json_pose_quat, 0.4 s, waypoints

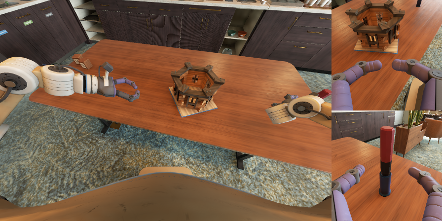R 415 -655 183, 37 -90 -21, -92 -38 0, 75, tips 0 -46 146, 0 45 146. L 422 111 268, 36 -79 -50, -91 -41 0, 15, tips 0 16 130, 0 -15 130. Base. Head 0 55. Camera 93 -1 594, 57 0 -82, 0 -100 0
{"right": {"position": [0.415, -0.655, 0.183], "rotation": [0.350, 0.647, -0.432, 0.522], "gripper": 0.075, "thumb": [0.000, -0.046, 0.146], "index": [0.000, 0.045, 0.146]}, "left": {"position": [0.422, 0.111, 0.268], "rotation": [0.271, 0.728, -0.469, 0.419], "gripper": 0.015, "thumb": [0.000, 0.016, 0.130], "index": [0.000, -0.015, 0.130]}, "base": [0.000, 0.000, 0.000], "head": [0.000, 0.961]}

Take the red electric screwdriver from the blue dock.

{"right": {"position": [0.431, -0.657, 0.149], "rotation": [0.380, 0.622, -0.468, 0.500], "index": [0.000, 0.046, 0.146]}, "left": {"position": [0.422, 0.112, 0.268], "rotation": [0.272, 0.728, -0.469, 0.420]}, "head": [0.001, 0.961]}
